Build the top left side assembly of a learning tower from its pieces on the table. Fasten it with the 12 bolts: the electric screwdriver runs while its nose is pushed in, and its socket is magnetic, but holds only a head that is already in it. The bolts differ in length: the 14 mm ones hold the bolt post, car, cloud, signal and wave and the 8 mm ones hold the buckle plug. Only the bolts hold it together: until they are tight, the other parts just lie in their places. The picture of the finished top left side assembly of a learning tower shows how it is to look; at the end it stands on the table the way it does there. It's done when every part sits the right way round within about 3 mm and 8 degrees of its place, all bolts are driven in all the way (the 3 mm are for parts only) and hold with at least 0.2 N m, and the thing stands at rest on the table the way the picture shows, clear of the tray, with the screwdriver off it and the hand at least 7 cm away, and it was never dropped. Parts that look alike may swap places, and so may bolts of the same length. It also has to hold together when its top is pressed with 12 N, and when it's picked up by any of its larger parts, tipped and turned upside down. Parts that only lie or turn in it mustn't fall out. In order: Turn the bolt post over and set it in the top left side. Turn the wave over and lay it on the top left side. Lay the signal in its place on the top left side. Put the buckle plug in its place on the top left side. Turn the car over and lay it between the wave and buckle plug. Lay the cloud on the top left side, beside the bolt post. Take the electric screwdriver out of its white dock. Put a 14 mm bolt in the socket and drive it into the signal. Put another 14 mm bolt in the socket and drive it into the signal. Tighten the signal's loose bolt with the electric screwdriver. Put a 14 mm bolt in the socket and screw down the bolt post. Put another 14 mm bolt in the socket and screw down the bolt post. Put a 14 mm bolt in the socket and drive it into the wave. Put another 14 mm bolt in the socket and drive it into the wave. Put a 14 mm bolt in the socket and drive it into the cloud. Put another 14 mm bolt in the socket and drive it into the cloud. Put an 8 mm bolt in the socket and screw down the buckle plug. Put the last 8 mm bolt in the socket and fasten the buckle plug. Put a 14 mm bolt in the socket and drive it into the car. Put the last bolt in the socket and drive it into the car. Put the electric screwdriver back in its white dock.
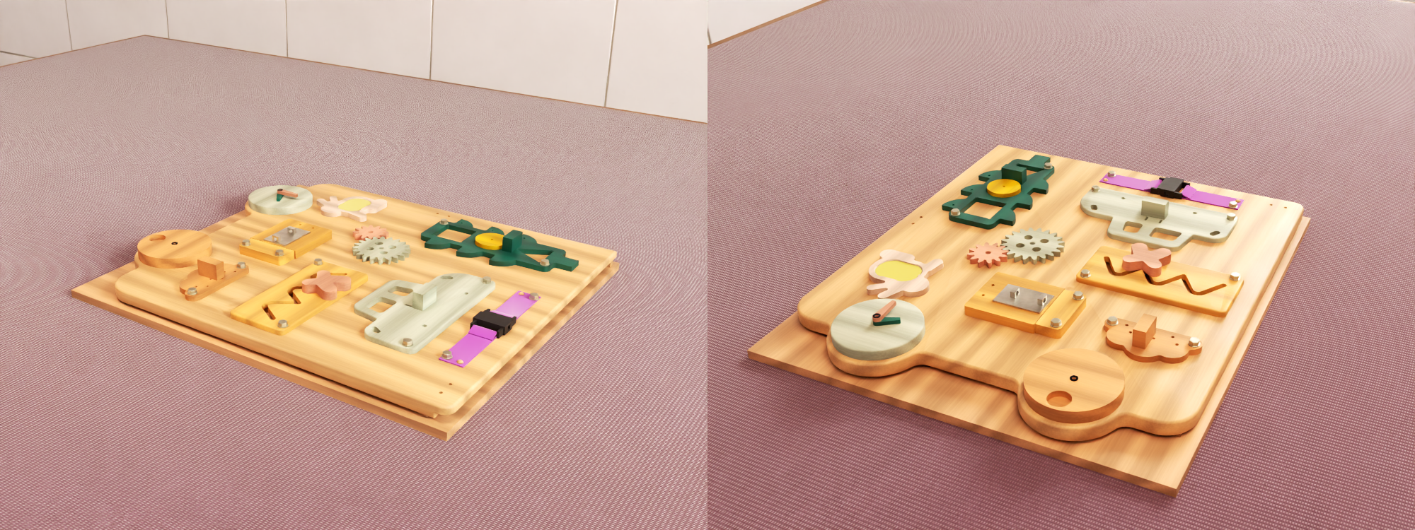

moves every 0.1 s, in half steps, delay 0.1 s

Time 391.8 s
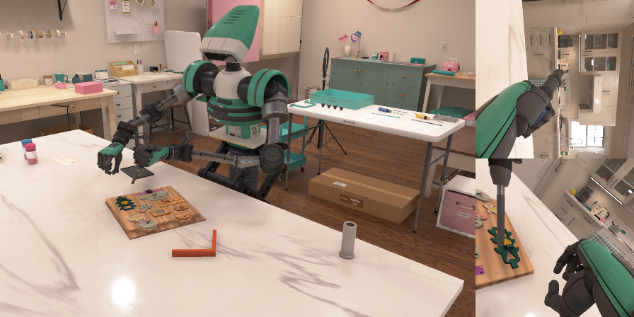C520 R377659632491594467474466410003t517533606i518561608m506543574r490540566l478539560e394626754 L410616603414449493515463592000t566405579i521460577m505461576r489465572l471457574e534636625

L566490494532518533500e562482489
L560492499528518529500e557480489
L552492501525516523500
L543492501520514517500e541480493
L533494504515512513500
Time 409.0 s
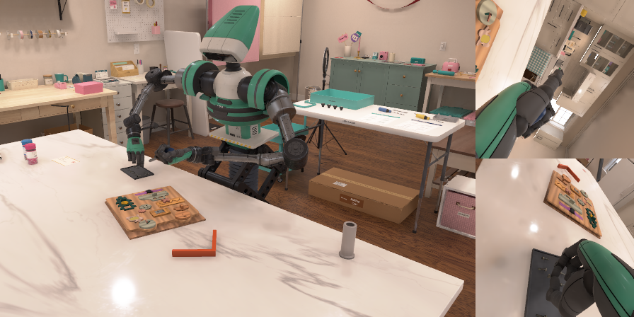C520 R391674695502600495532495406000t518539606i520552608m506544565r490542558l479541553e394590793 L431612602433427487546446570000t566405579i521460577m505461576r489465572l471457574e555630622

hold
R501498497498502496500
R502496490497506495500
R503494479496514488500
R504490467494522483500
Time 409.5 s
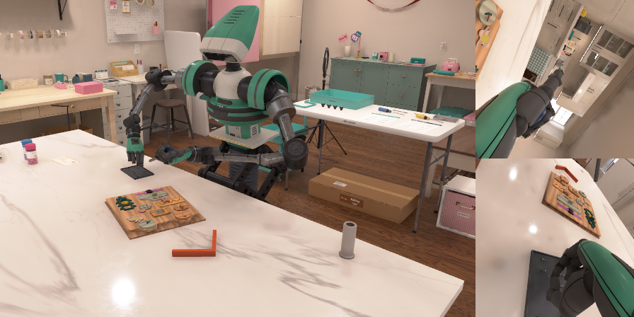C520 R391673693505600494529493405000t518539606i519552608m506544565r490542558l479541553e394592792 L431612602433427487546446570000t566405579i521460577m505461576r489465572l471457574e555630622

R505488462494526479500
R506488459493528477500
R507488456490530476500
R507488456491530478500
R506488459493528477500
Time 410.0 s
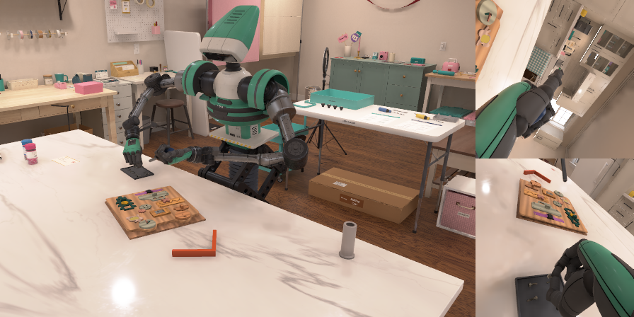C520 R393670683522596485504484401000t518539606i519552608m506544565r490542558l479541553e393596790 L431612602433427487546446570000t566405579i521460577m505461576r489465572l471457574e555630622

R506486459492528475500
R508488458492530475500
R508488458493530477500
R509488460491528478500
R508488458491528478500
